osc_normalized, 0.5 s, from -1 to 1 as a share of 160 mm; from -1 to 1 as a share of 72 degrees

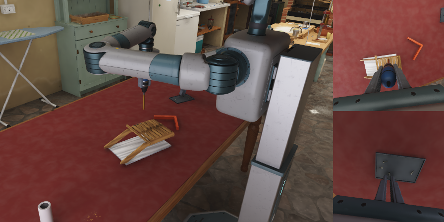R 641 -545 787, 30 -13 -95, 38 93 0, 11. L 537 22 1056, 1 0 -100, -28 -96 0, 36. Camera -262 1065 1594, 48 -75 -46, -82 -56 6

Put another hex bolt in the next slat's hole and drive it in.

[-0.002, 0.005, -0.056, 0.001, 0.003, 0.009, 0.83, 0.000, 0.000, 0.000, 0.000, 0.000, 0.000, 1.00]
